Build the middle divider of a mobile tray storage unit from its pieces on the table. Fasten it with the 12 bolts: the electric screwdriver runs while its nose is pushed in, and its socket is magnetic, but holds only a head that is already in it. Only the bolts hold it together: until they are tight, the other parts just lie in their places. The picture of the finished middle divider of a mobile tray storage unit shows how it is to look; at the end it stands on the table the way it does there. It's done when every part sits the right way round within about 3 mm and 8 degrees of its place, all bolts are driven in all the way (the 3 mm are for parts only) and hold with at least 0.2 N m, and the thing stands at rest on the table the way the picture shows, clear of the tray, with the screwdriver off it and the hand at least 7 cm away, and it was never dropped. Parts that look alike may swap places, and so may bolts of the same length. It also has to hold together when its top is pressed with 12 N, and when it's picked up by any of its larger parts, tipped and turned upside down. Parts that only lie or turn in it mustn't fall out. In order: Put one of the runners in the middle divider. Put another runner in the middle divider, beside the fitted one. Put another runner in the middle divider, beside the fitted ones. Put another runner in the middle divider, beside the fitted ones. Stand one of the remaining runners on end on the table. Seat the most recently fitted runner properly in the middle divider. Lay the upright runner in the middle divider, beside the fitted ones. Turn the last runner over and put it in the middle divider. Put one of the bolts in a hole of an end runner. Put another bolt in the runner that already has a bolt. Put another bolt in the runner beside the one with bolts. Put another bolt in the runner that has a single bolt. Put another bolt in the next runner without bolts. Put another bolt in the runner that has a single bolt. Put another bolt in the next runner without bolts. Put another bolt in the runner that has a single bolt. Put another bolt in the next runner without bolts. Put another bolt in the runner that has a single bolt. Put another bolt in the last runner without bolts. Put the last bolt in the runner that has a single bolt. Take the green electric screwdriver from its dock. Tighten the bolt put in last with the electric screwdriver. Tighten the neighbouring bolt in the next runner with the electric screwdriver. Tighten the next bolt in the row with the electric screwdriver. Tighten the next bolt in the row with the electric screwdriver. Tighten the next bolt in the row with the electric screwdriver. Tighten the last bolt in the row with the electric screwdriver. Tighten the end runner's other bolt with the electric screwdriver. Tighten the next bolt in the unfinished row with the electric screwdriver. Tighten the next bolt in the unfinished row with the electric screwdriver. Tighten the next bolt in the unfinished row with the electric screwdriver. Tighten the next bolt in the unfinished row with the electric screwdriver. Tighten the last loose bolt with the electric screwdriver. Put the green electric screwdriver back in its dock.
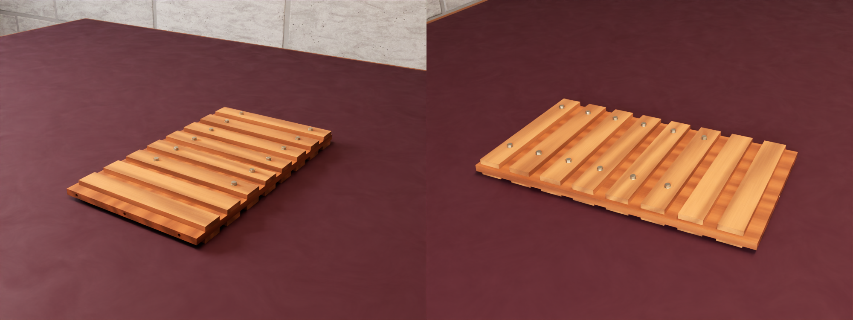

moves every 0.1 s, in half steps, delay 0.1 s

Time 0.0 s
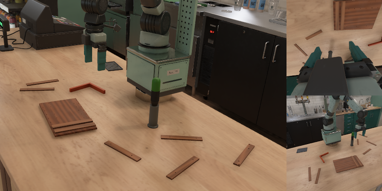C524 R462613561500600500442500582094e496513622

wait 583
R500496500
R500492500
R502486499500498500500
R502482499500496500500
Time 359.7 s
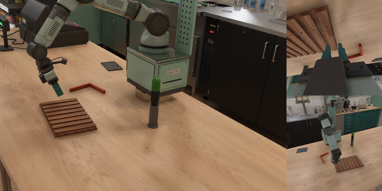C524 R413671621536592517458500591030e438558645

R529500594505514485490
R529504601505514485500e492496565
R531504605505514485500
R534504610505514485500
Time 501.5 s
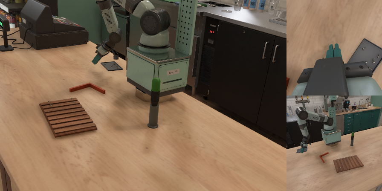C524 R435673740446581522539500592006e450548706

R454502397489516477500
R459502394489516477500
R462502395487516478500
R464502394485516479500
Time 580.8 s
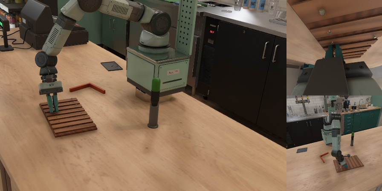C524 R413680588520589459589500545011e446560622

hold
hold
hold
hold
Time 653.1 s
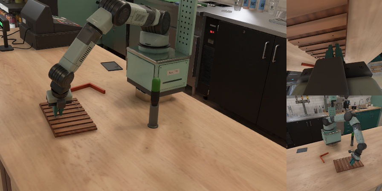C524 R420675578482591537410500456011e477565589

R506466559471502487500
R507466572468504484500
R509466578468506484500
R511464586468506484500
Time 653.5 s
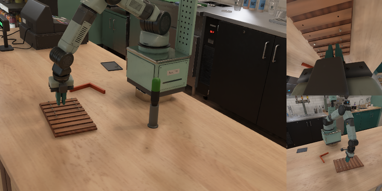C524 R421668591491598518409500457011e470547602

R513466590469508486500
R513470594472510488500e460444625
R512474597478512490500
R512476604478512490500
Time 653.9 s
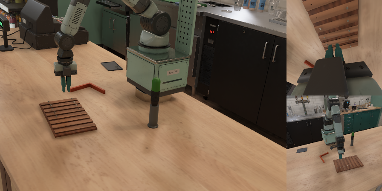C524 R424661609500600497407499463011e460533627

R515482605479514491500
R517486608480516493500
R518492607480518493500
R517494606481520495500
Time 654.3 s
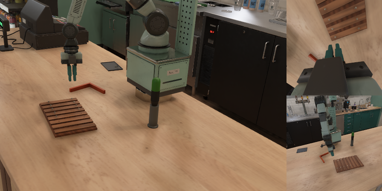C524 R427657631504598483404499473011e455527655

R521496608483522494500
R526496608484524496500
R527498607483524498500
R531500609483526498503
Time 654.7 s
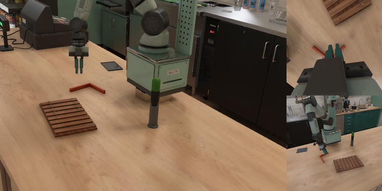C524 R431656653503595470401500488011e458526683

R535500607483526498500
R536500606484528500500
R537500603484530500496e575512605
R536500602485530502500
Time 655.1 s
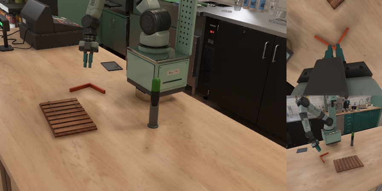C524 R438656675496591459400500508014e469528710

R537498603487532501500
R539498607488534503500
R539500602486534504500
R543504602487536505500
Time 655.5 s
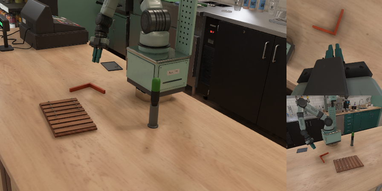C524 R446656696485586452405500530010e487531727

R547510605489536504500
R547514605490536506500
R547520600490538506500
R545522594490538506500e586538533
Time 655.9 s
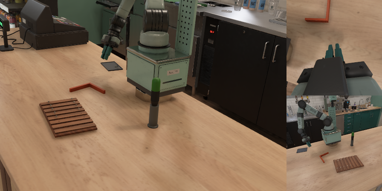C524 R455658717469581451415500553010e508537739

R546526596491540508500
R544528592493538508500
R543532590493538508500
R540532585495536507500
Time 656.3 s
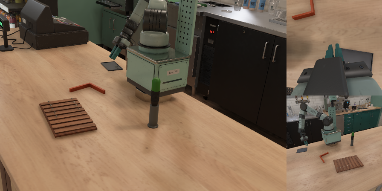C524 R465664737451576457434500575010e526546746

R534530570496532505500
R528528556496524505500
R517524534498516504500
R509518520
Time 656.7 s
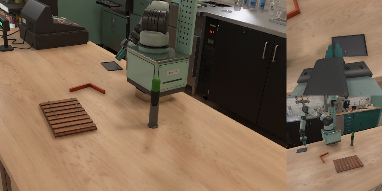C524 R471670750440572465450500587010e539555748

R502508508500504500500
hold
hold
hold
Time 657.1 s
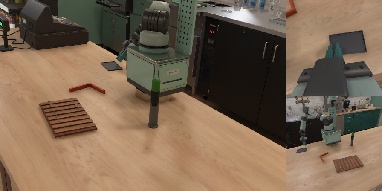C524 R472671752439572467453500588010e541558749

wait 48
R500502500501500502500
R499508498500500504500
R499514498497500506500
R498522497493500511500e510540510
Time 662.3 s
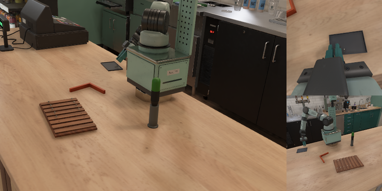C524 R472672752438571467453500588010e542559749

R498528497492500514500
R498532497494500513500
R499528498494500510500
R499522498
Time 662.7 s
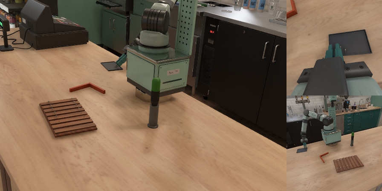C524 R472678751432563463452500588010e545568751

R500516500499500503500
R500510500
R502506499
R499504498
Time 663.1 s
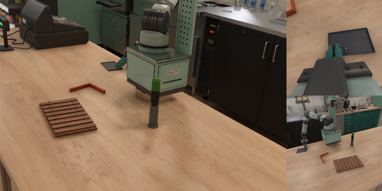C524 R472681751431561463452500588010e546573752

R499504498
hold
hold
R500500500500500500490
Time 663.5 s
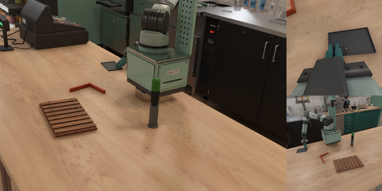C524 R471681751431562463452500588010e546574752

hold
hold
hold
hold
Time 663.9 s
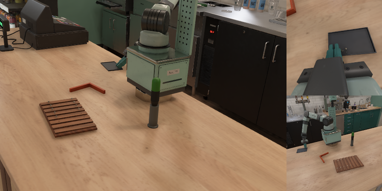C524 R471681751431561463452500588006e546574752

hold
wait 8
R500498500
R500492500
R501484497
